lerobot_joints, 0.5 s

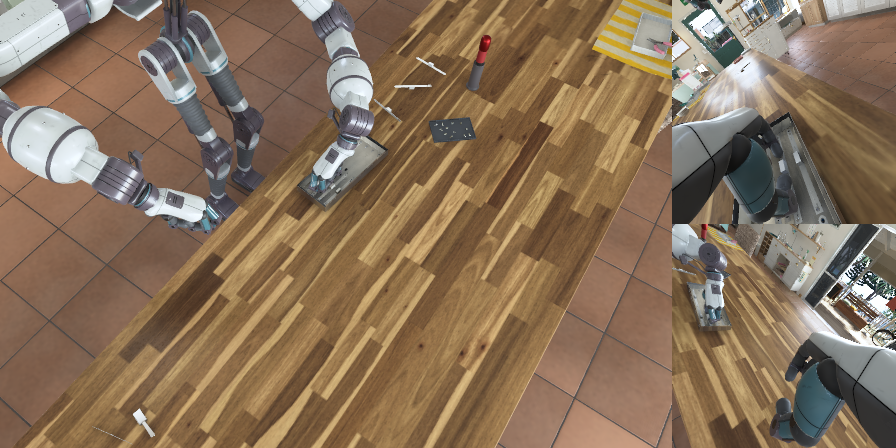R joints 70 96 -65 104 109 -44 -30, 558 -581 284, 0 0 -100, 86 51 0, 17, tips 25 32 133, 26 85 135, 9 55 93. L joints 56 15 -56 81 67 -69 -51, 634 -126 8, 0 0 -100, 9 100 0, 17, tips 24 -32 133, 26 -84 135, 8 -54 93. Torso joints 522. Base. Camera 1247 -948 1469, -29 42 -86, 82 57 0
{"right_j1.pos": 70.3, "right_j2.pos": 95.9, "right_j3.pos": -65.1, "right_j4.pos": 104.3, "right_j5.pos": 108.7, "right_j6.pos": -44.4, "right_j7.pos": -30.5, "right_grip.pos": 15, "right_thumb_x.pos": 24.5, "right_thumb_y.pos": 32.0, "right_thumb_z.pos": 133.0, "right_index_x.pos": 25.8, "right_index_y.pos": 84.6, "right_index_z.pos": 134.8, "right_middle_x.pos": 8.7, "right_middle_y.pos": 54.8, "right_middle_z.pos": 92.6, "left_j1.pos": 56.3, "left_j2.pos": 14.8, "left_j3.pos": -55.7, "left_j4.pos": 80.8, "left_j5.pos": 67.4, "left_j6.pos": -69.1, "left_j7.pos": -50.5, "left_grip.pos": 14, "left_thumb_x.pos": 23.9, "left_thumb_y.pos": -32.0, "left_thumb_z.pos": 133.4, "left_index_x.pos": 25.7, "left_index_y.pos": -84.0, "left_index_z.pos": 135.0, "left_middle_x.pos": 8.5, "left_middle_y.pos": -54.1, "left_middle_z.pos": 92.9, "t1.pos": 522.2, "forward.pos": 0.0, "left.pos": 0.0, "turn_left.pos": 0.0}

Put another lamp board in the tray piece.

{"right_j1.pos": 70.4, "right_j2.pos": 95.9, "right_j3.pos": -65.0, "right_j4.pos": 104.4, "right_j5.pos": 108.6, "right_j6.pos": -44.4, "right_j7.pos": -30.3, "right_grip.pos": 15, "right_thumb_x.pos": 24.5, "right_thumb_y.pos": 31.8, "right_thumb_z.pos": 133.0, "right_index_x.pos": 25.8, "right_index_y.pos": 84.8, "right_index_z.pos": 134.9, "right_middle_x.pos": 8.8, "right_middle_y.pos": 53.9, "right_middle_z.pos": 92.9, "left_j1.pos": 57.6, "left_j2.pos": 17.2, "left_j3.pos": -54.3, "left_j4.pos": 85.9, "left_j5.pos": 68.6, "left_j6.pos": -72.4, "left_j7.pos": -47.7, "left_grip.pos": 15, "left_thumb_x.pos": 23.8, "left_thumb_y.pos": -31.8, "left_thumb_z.pos": 133.4, "left_index_x.pos": 25.0, "left_index_y.pos": -84.7, "left_index_z.pos": 135.3, "left_middle_x.pos": 8.5, "left_middle_y.pos": -54.1, "left_middle_z.pos": 93.1, "t1.pos": 522.2, "forward.pos": 0.0, "left.pos": 0.0, "turn_left.pos": 0.0}
